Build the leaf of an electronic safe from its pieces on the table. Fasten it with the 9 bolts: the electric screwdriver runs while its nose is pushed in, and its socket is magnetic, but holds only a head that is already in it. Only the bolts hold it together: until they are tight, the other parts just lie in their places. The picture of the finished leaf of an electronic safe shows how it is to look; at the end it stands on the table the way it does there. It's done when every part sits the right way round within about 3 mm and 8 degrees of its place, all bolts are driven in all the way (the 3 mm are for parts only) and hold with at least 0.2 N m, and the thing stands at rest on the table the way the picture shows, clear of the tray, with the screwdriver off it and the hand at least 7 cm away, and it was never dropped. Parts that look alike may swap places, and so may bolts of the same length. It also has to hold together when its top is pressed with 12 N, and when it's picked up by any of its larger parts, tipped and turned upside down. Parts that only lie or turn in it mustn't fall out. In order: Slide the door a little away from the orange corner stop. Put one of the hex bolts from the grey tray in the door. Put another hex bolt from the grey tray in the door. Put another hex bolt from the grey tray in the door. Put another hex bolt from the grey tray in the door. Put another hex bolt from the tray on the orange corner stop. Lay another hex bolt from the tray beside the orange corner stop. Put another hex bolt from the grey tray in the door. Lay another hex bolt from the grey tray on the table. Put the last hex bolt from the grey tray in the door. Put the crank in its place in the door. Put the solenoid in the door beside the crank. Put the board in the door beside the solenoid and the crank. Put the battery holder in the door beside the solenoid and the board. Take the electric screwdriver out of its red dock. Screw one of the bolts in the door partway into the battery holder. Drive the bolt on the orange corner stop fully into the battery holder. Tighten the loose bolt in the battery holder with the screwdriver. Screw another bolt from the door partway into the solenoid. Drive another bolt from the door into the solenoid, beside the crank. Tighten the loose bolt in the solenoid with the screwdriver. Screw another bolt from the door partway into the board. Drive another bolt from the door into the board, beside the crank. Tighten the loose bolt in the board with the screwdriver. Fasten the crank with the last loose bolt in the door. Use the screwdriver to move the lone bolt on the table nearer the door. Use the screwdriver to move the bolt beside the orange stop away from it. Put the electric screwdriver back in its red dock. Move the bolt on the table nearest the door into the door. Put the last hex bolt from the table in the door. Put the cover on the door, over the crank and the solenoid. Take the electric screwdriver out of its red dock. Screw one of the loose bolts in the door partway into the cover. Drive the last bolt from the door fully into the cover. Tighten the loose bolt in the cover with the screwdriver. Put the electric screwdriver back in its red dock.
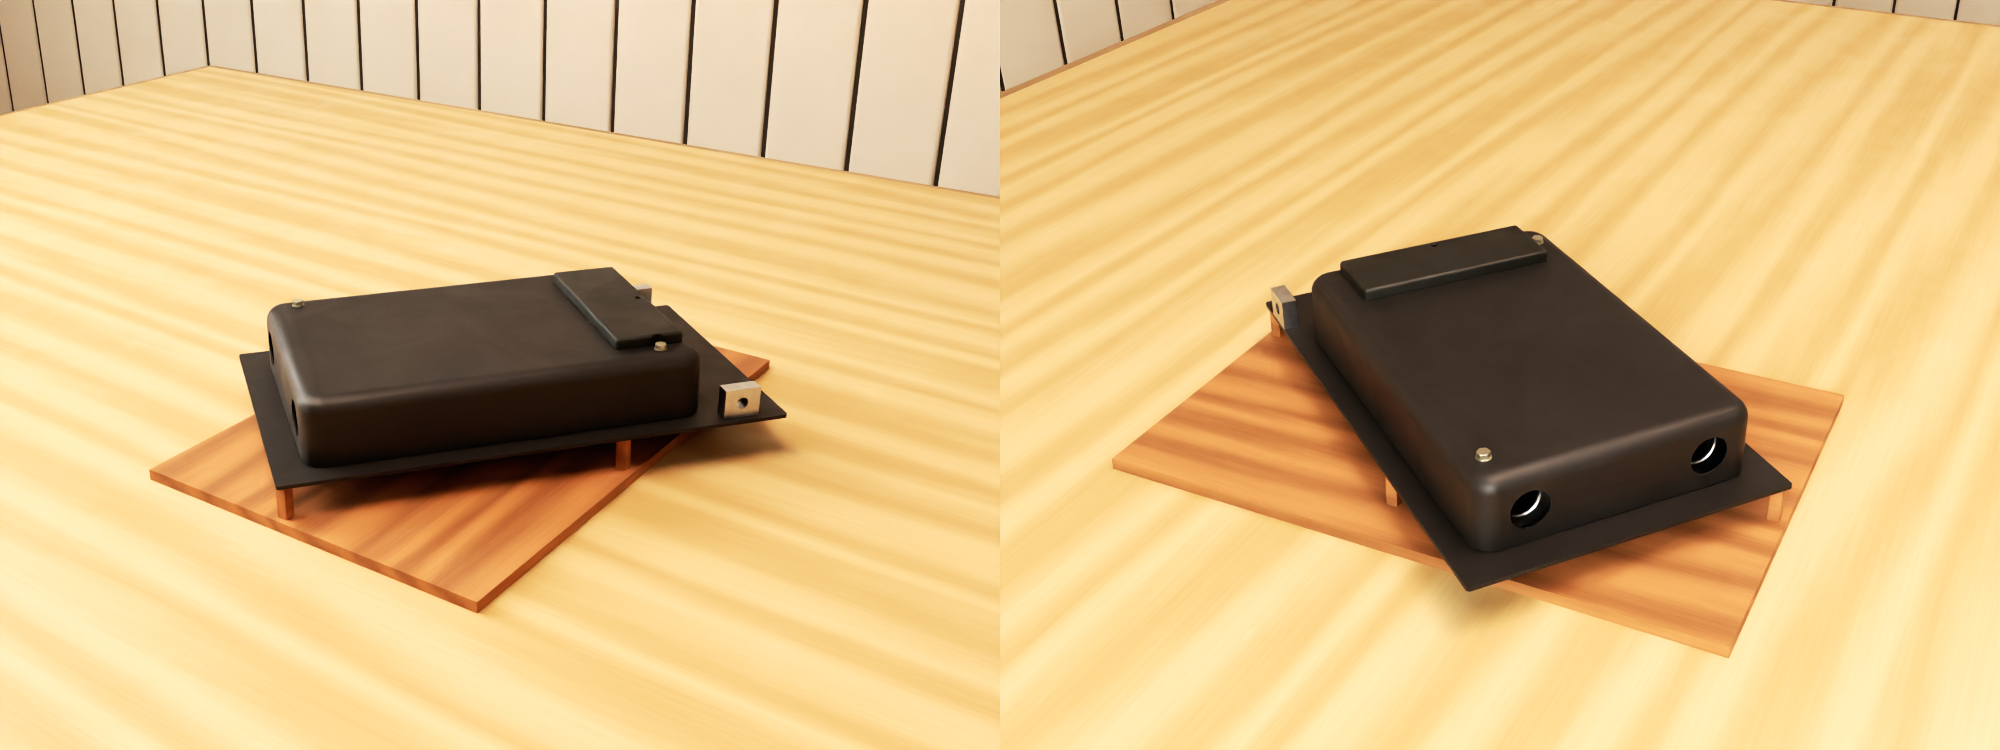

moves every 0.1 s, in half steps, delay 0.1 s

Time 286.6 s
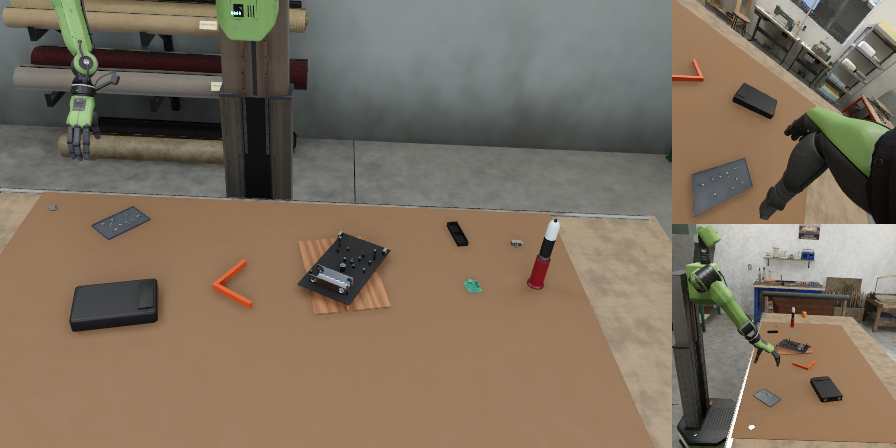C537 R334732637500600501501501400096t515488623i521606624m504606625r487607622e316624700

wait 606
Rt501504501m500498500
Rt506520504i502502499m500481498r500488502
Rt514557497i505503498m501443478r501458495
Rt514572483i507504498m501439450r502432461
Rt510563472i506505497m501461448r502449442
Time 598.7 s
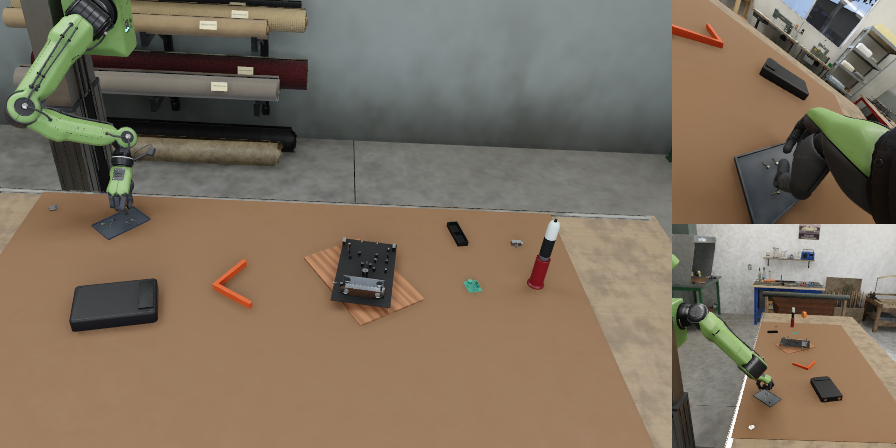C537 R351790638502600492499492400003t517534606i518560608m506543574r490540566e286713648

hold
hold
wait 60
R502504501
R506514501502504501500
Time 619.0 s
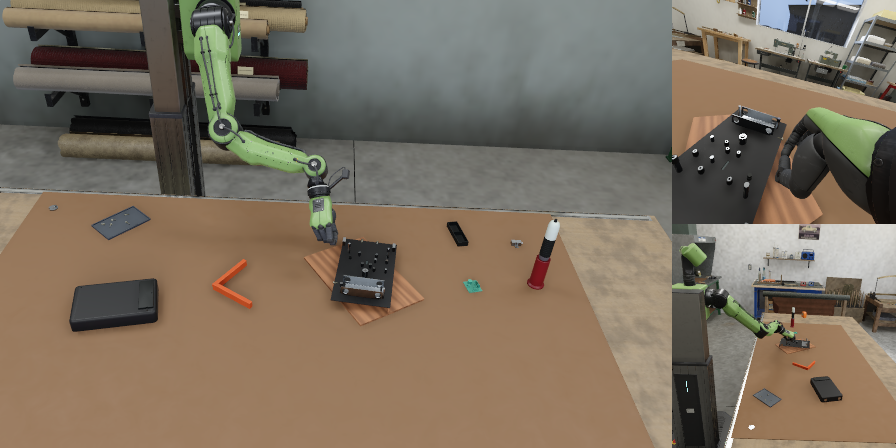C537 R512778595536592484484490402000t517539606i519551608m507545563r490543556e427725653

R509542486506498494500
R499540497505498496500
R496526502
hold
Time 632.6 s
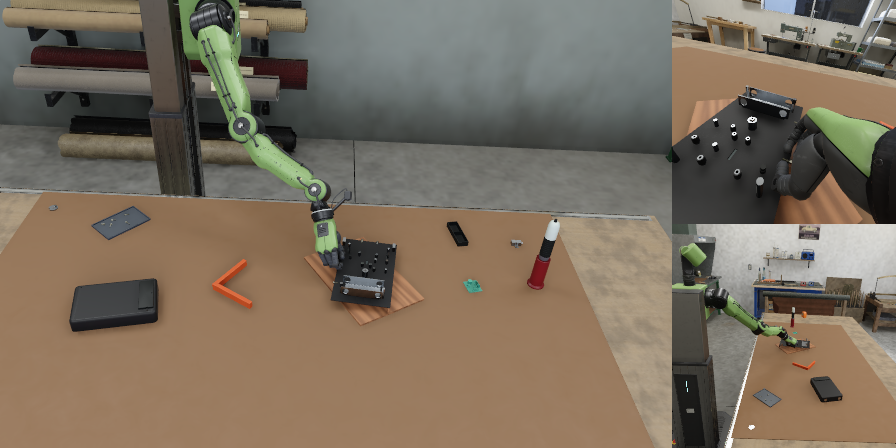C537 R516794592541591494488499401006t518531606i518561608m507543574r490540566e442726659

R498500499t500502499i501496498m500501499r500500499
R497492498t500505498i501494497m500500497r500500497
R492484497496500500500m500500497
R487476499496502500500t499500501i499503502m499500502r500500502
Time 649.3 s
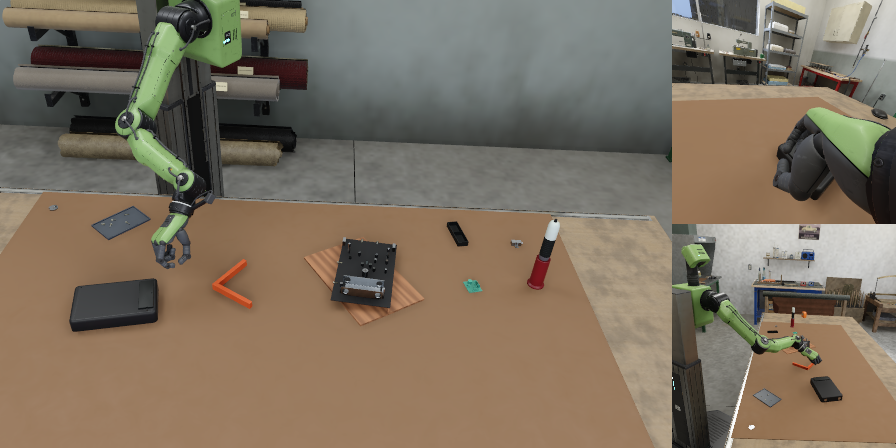C537 R408772556523590462435485426003t518533606i518560608m506543574r490540566e364722648

R499448503e500448500
R498454501e500452500
R498468501
hold
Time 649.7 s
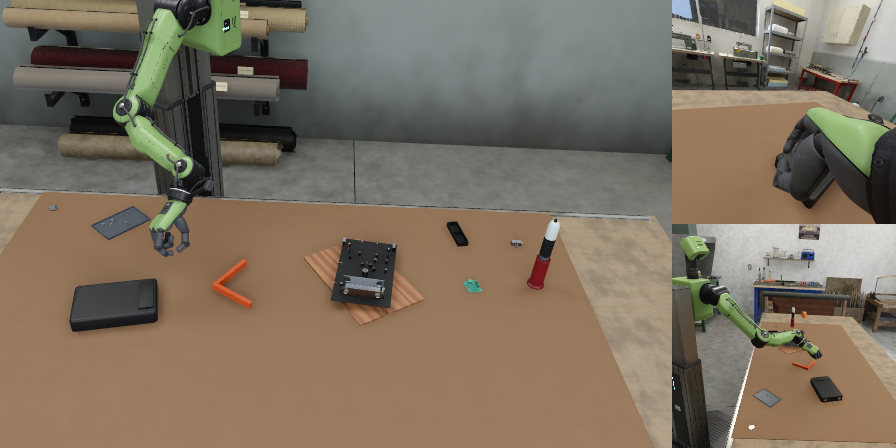C537 R408760556523590462435485426003t518533606i518560608m506543574r490540566e364710648

hold
hold
hold
hold
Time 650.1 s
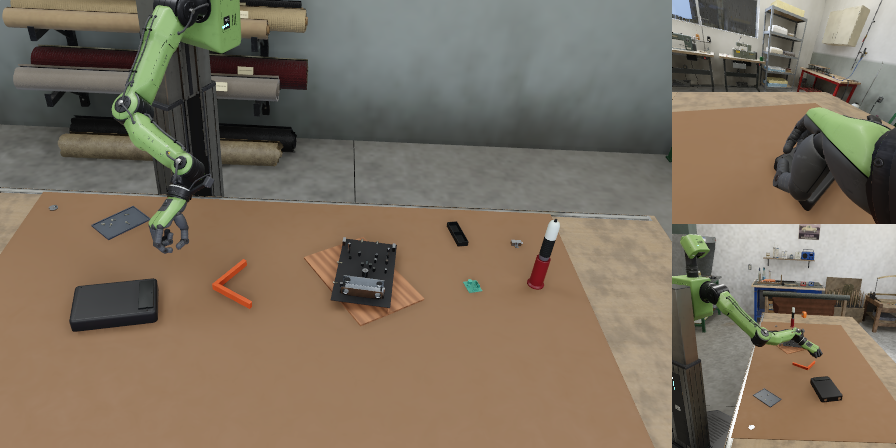C537 R408760556523590462435485426003t518533606i518560608m506543574r490540566e364710648

R500498500
R498504505
R486522519503500501500
R475540537504500505500
R462552554507498506500
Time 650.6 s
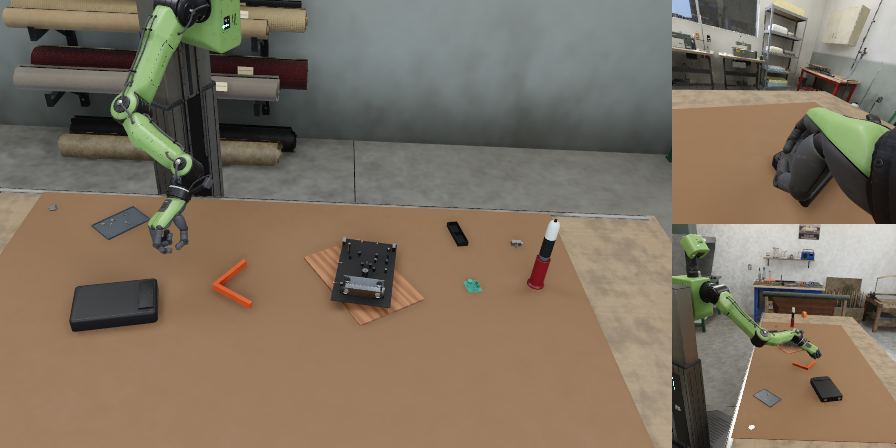C537 R406763559522590463435485426003t518533606i518560608m506543574r490540566e362710649

R453558566508498508500
R446560571508498509500
R443556575508498509500
R444552577510500509500
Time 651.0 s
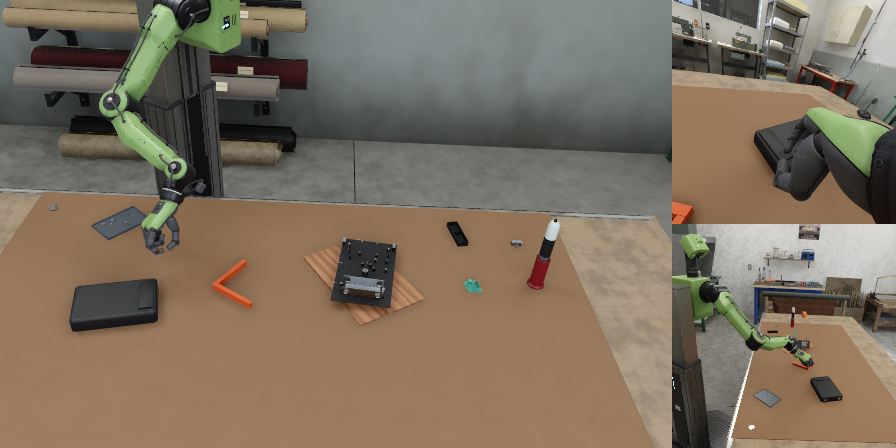C537 R396774572517593468437485424003t518533606i518560608m506543574r490540566e352711654

R445548579509500507500
R444544581509500507500
R442540582510500509500
R440534583510500509500
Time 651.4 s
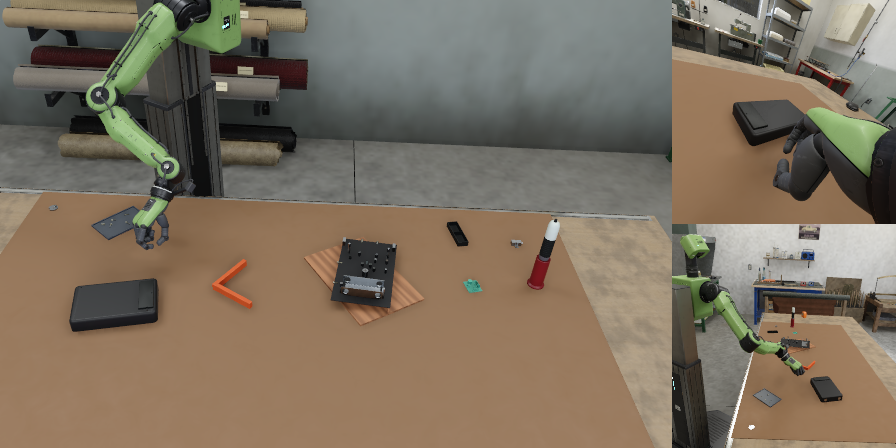C537 R382785591511596475438487423003t518533606i518560608m506543574r490540566e339708661

R439530581512500508500
R437526582512500508500
R440524583512500508500
R443518584511502506500
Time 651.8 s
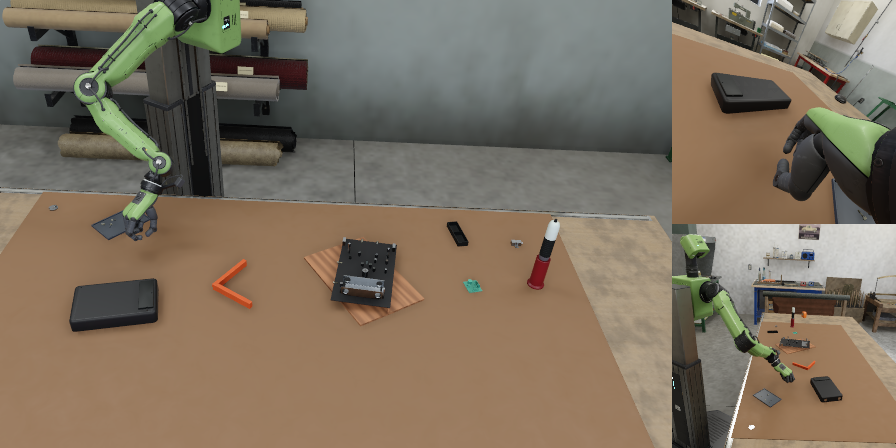C537 R370789606507598481438489422003t518533606i518560608m506543574r490540566e331704665

R444514586511502506500
R444508586512502508500
R446506580512502508500
R451504572511504506500
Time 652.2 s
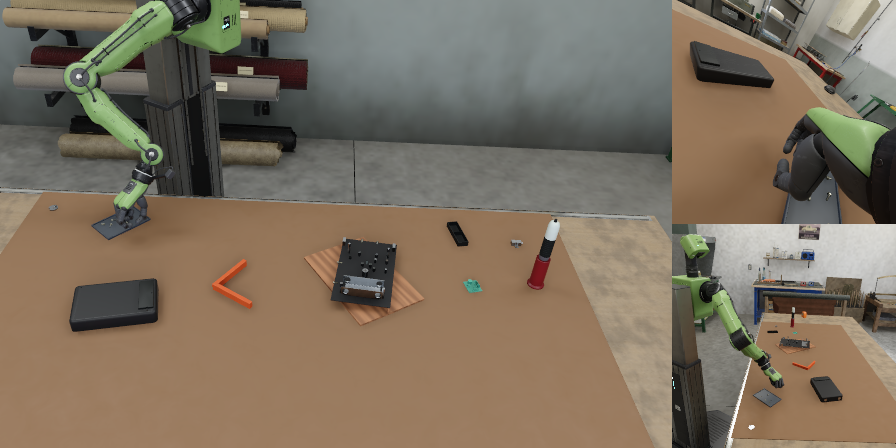C537 R358791623502599489438492422003t518533606i518560608m506543574r490540566e324697669

R457502560509504505500
R466500547508502503500
R475500533505502502500
R486500519
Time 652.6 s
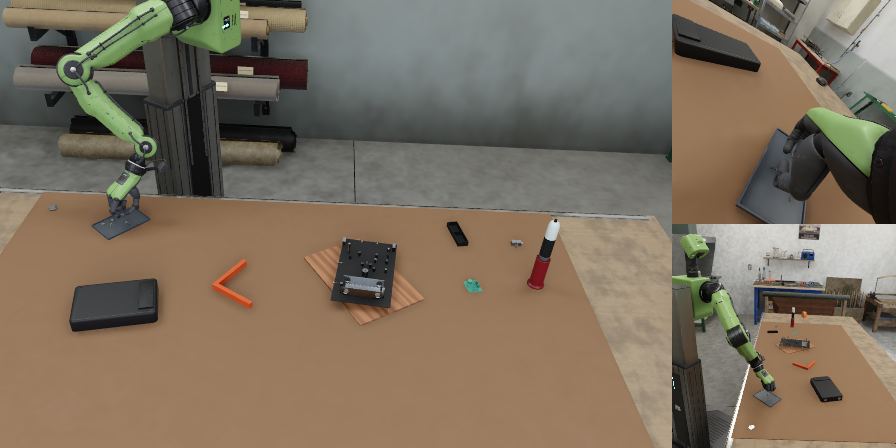C537 R350791634499600495436495423003t518533606i518560608m506543574r490540566e319692672

hold
hold
hold
hold
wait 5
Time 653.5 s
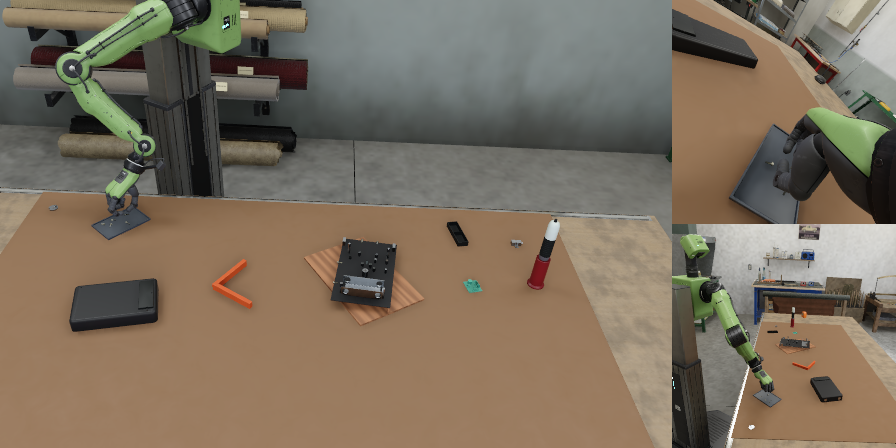C537 R349791636499600495436496423003t518533606i518560608m506543574r490540566e318691673

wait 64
R502504499
R503514497503500501500
R505524496
R505526496504500498500
R506524498
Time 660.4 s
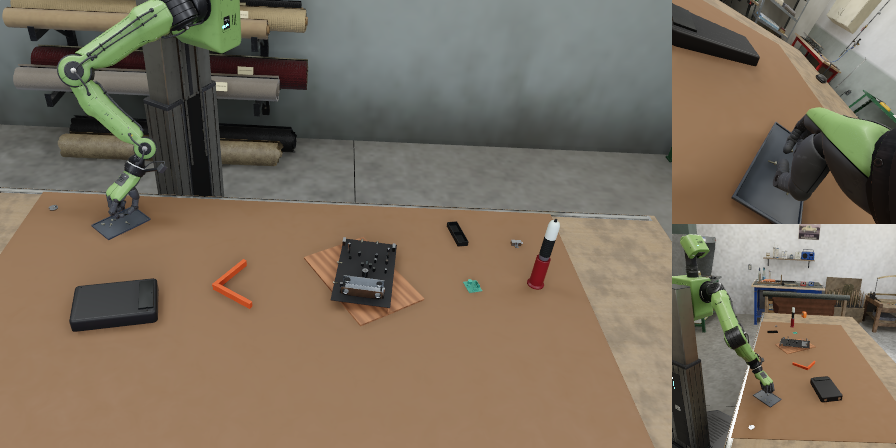C537 R349794635498600497436496423003t518533606i518560608m506543574r490540566e318694675

R504520498502502499500
R502518499500504500500
R500514500500504500500
R500512500500504500500
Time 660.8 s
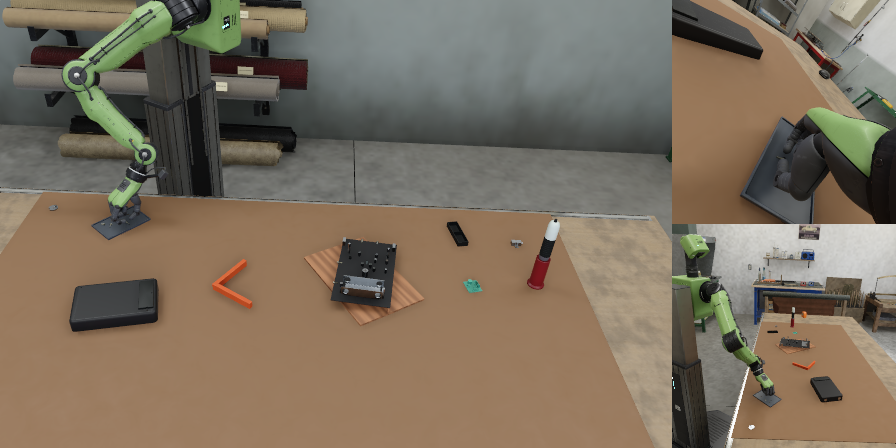C537 R350799635499600498435498424003t518533606i518560608m506543574r490540566e320699678

R500508500
R500506500500502500500
hold
hold
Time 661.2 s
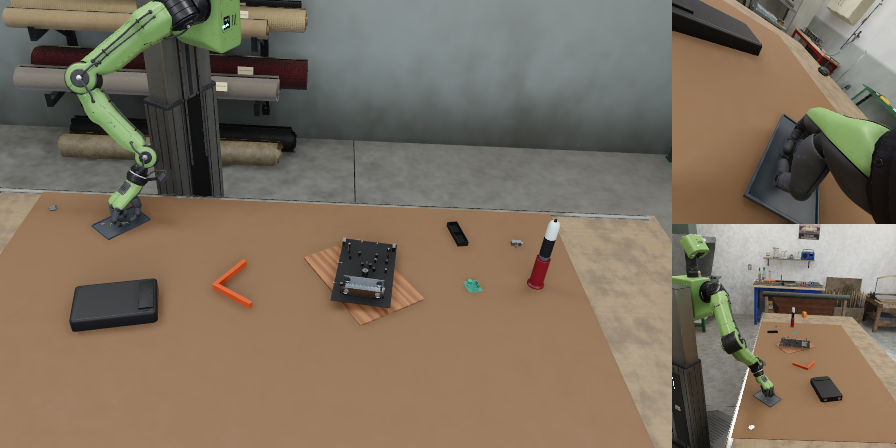C537 R350801635499600499433498426003t518534606i518560608m506543574r490540566e321701679

hold
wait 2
Rt499505500i500495500
Rt500505500
R500500500
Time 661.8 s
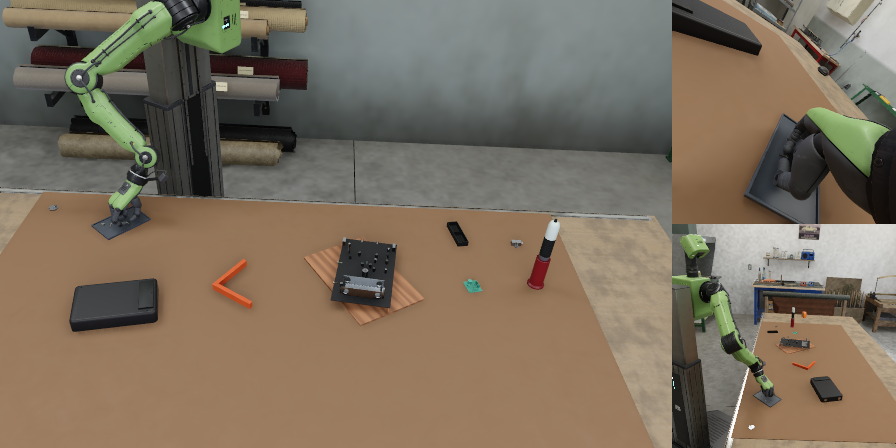C537 R350801635499600499433498426000t517536606i518558608m506543574r490540566e321701679

Ri500496500
Ri501496500
Rt500501500i501496500
Rt500503500
